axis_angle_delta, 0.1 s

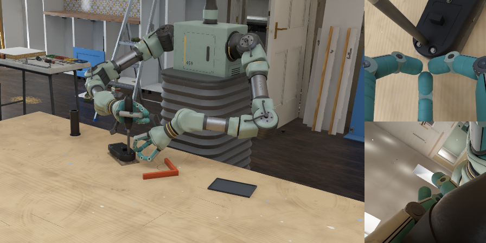R 517 52 200, 16 99 0, -99 16 -1, 24, tips 0 27 135, 12 12 155, -14 7 155. L 502 12 49, 38 -70 -60, -89 -45 -3, 8, tips 0 12 133, 10 -6 132, -10 -5 133. Base. Camera 1760 1157 689, -77 -57 -29, -60 80 3

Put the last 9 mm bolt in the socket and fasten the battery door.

right position: 0.0 0.0 -0.5; rotation: 0.03 0.95 -0.30 0.3; gripper: 2.6; thumb: 0.8 0.8 -0.7; index: 0.0 -0.2 0.0; middle: 0.2 -0.5 -0.1
left position: 0.0 0.0 0.0; gripper: 0.8; thumb: 0.0 0.0 0.0; index: 0.0 0.1 0.0; middle: 0.0 0.0 0.0
base: 0.0 0.0 0.0
